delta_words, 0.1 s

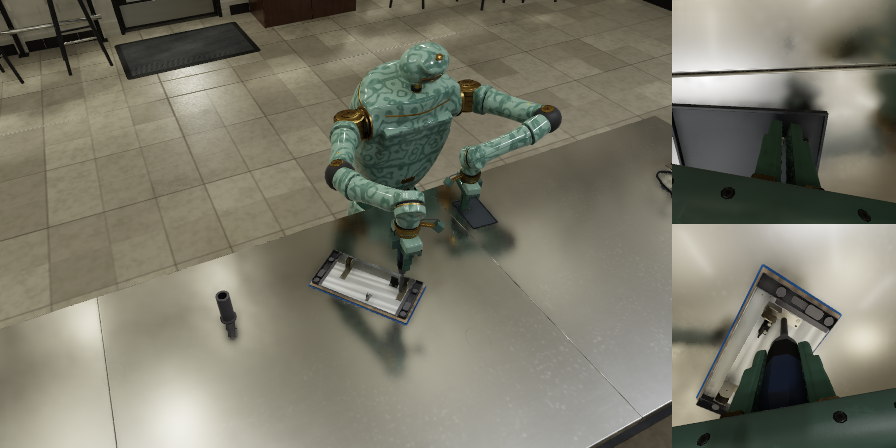R 167 1037 947, 0 100 0, 28 0 -96, 30. L 430 1175 1342, 0 100 1, -16 -1 99, 6. Base. Camera 1192, -2 68 73, 100 2 0

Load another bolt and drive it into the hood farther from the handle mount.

R down 2 tipaway 0 close 30 L up 3 open 9 B500500500
